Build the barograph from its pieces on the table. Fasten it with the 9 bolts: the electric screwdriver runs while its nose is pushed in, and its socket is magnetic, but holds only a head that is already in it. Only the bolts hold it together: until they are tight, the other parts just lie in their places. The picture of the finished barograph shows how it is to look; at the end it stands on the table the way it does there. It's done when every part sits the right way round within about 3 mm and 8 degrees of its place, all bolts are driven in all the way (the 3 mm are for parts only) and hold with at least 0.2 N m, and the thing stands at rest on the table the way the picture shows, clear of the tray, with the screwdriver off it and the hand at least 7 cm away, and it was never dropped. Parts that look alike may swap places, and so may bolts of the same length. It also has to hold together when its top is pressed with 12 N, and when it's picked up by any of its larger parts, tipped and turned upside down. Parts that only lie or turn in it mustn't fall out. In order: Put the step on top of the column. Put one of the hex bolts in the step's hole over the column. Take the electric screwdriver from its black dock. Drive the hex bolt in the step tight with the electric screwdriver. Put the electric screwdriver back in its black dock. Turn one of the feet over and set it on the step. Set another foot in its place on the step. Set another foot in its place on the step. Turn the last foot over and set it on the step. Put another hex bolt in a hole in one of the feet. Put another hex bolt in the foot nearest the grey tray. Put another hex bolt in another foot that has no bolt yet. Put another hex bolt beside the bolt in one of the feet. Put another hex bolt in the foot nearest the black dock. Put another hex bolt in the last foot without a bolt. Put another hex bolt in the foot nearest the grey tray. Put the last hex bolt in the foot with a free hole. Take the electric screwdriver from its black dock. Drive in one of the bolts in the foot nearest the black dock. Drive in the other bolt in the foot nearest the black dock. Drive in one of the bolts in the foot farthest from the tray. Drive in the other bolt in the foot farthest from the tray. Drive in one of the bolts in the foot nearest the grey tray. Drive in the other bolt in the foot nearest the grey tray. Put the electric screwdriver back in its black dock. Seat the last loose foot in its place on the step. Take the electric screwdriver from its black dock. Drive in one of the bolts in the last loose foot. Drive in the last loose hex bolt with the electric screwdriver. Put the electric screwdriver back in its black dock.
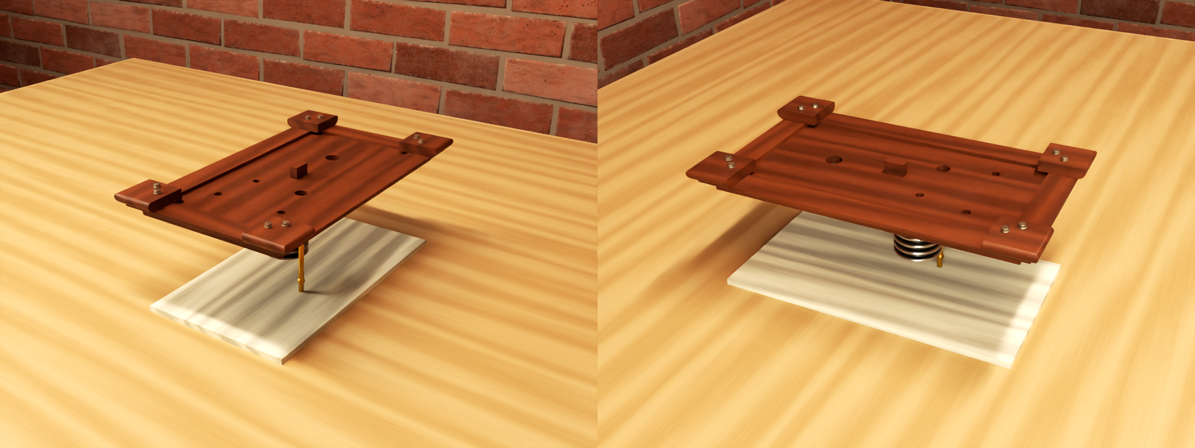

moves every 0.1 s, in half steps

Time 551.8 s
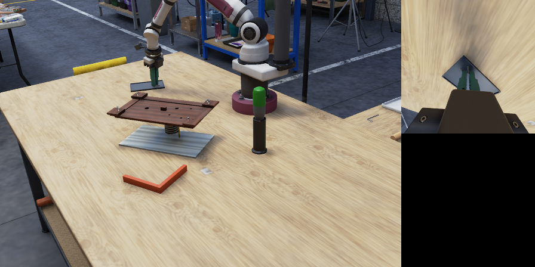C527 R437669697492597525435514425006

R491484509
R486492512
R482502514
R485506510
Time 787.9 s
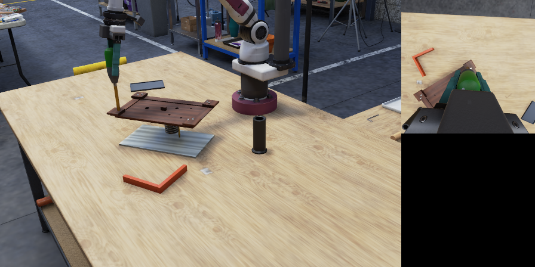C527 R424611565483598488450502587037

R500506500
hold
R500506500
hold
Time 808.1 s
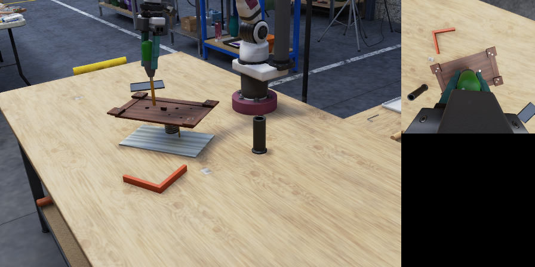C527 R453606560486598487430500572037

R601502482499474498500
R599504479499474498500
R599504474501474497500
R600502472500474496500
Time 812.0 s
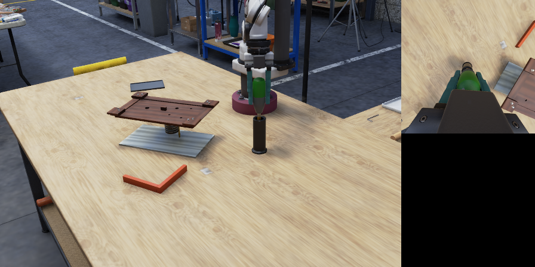C527 R533633542499598482400501508037

R500516500
R500512500
R501510502
R501510502
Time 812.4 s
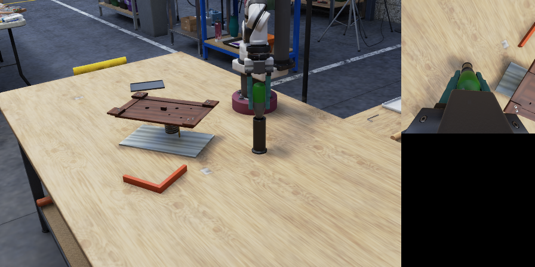C527 R533637542499598482400501508037

R501510502
R501512502
R501512502
R500510500
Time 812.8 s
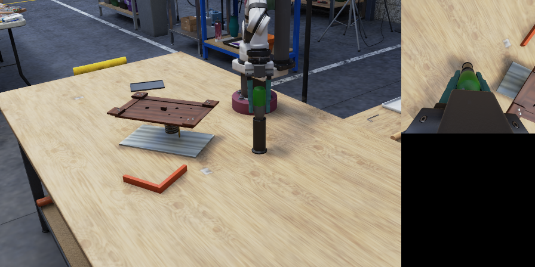C527 R533640543499598482400501508037

R499504498498500501500
hold
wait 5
R499502498498500501523
hold
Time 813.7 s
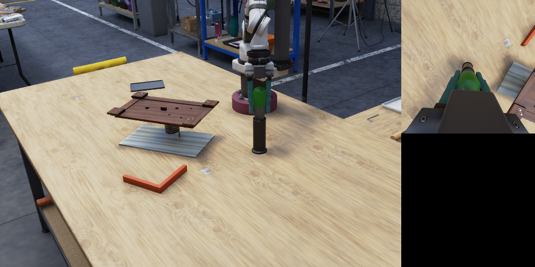C527 R533640543499598482400500508037

hold
hold
R500502500
hold
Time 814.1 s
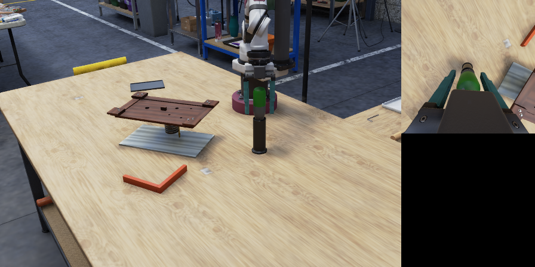C527 R533640543499598481400500508060

hold
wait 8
R501490502
R500474504
R500460509
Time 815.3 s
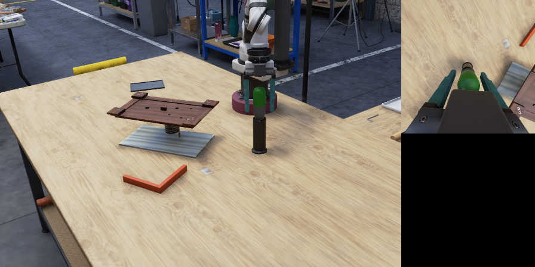C527 R533639543499598481400500508060

R501452511
R501450511
R500450509
R499454507502500499500
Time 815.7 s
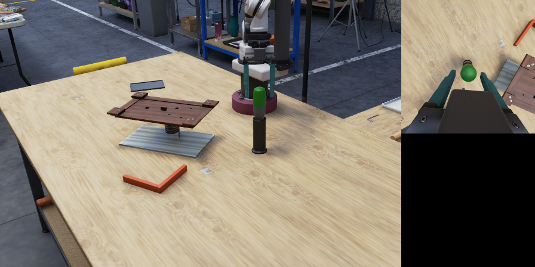C527 R533627545499598481400500508060

R499462507
R500476504
hold
hold
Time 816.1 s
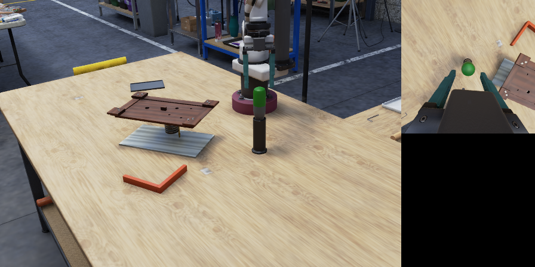C527 R533621546499598481400501508060

hold
hold
hold
hold
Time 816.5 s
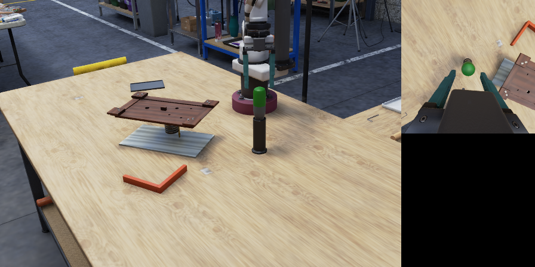C527 R533621546499598481400501508060

hold
hold
hold
hold
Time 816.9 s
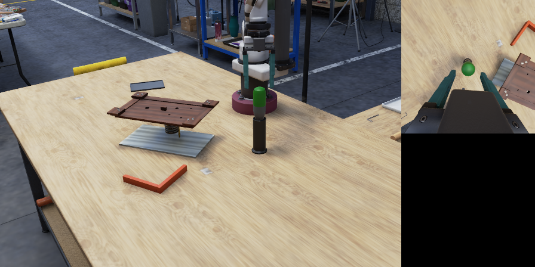C527 R533621546499598481400501508060

done
